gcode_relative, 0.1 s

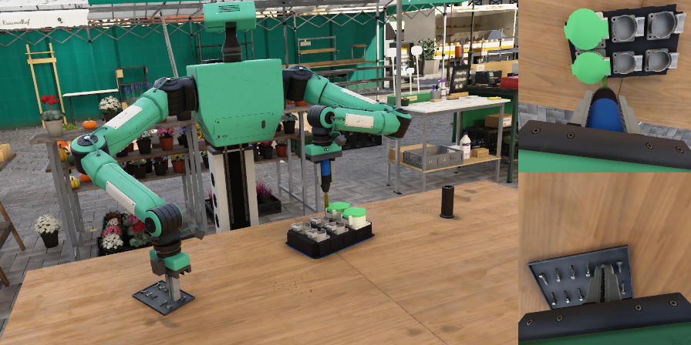R 645 -372 15, 0 0 -100, 88 47 0, 3. L 432 174 181, 1 2 -100, 0 -100 -2, 36. Base. Camera 1671 -445 600, -92 29 -27, 32 94 -7

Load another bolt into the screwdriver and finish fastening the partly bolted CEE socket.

T1 G91 G1 X0.1 Y0.0 Z6.9 A0.0 B0.0 C0.0 S0.1
T2 G91 G1 X0.2 Y0.0 Z6.9 A0.0 B0.0 C0.0 S0.0
